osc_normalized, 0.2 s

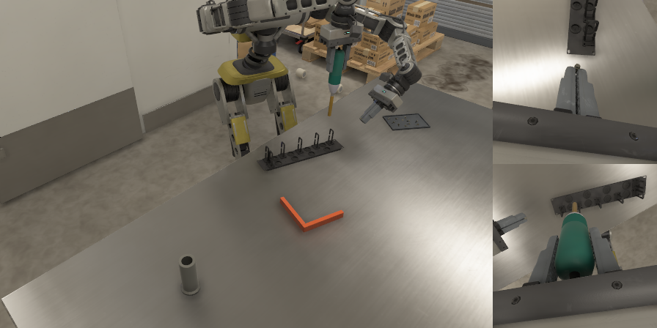R 500 2 1086, 0 0 -100, 1 -100 0, 36. L 481 168 854, 2 -76 -65, -99 9 -14, 2. Base. Camera 1400 -678 1590, -72 32 -62, 40 92 0

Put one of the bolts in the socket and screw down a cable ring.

[0.000, 0.000, 0.000, 0.000, 0.000, 0.000, 0.53, 0.048, -0.283, 0.073, -0.218, 0.065, 0.051, 1.00, 0.000, 0.000, 0.000]
